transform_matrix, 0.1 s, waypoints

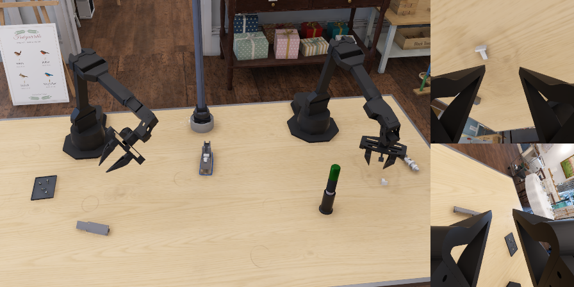R 455 -337 223, 50 -74 -45, -24 -62 75, 29. L 396 602 84, -16 8 -98, -48 -88 1, 48. Camera 1480 -94 1152, -76 8 -64, 10 99 0
right matrix: 0.834 -0.239 0.498 0.455 0.266 -0.616 -0.741 -0.337 0.484 0.750 -0.450 0.223; gripper: 0.029
left matrix: 0.865 -0.477 -0.156 0.396 -0.471 -0.879 0.075 0.602 -0.173 0.009 -0.985 0.084; gripper: 0.048

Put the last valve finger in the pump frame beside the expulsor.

right matrix: 0.835 -0.238 0.497 0.455 0.267 -0.615 -0.742 -0.337 0.482 0.752 -0.450 0.223
left matrix: 0.947 -0.269 -0.178 0.406 -0.264 -0.963 0.052 0.637 -0.185 -0.002 -0.983 0.072
